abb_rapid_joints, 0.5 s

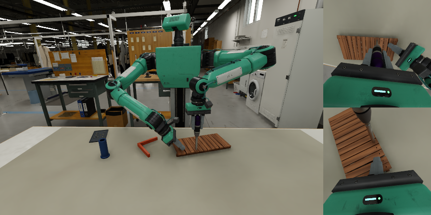R joints 68 20 -94 77 -73 43 -55, 605 70 37, -7 67 -74, 99 11 0, 0. L joints 95 33 -108 98 92 -74 80, 595 142 158, 0 0 -100, 28 -96 0, 29. Torso joints 647. Base. Camera 1316 118 515, -92 -20 -33, -19 98 -4
T_ROB_R: MoveAbsJ [67.9,19.9,-94.4,76.7,-72.9,43.2,-55.4], vmax, fine, tool0;
T_ROB_R: g_MoveTo 0.0;
T_ROB_L: MoveAbsJ [94.9,33.0,-108.4,97.7,91.8,-73.6,80.0], vmax, fine, tool0;
T_ROB_L: g_MoveTo 29.4;
Set_torso [646.8];
Set_base [0.0,0.0,0.0];

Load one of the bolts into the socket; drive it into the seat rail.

T_ROB_R: MoveAbsJ [67.8,19.7,-94.6,76.3,-73.0,43.3,-55.4], vmax, fine, tool0;
T_ROB_R: g_MoveTo 0.3;
T_ROB_L: MoveAbsJ [94.5,32.9,-108.6,97.5,91.5,-73.3,79.9], vmax, fine, tool0;
T_ROB_L: g_MoveTo 0.3;
Set_base [0.0,0.1,0.0];
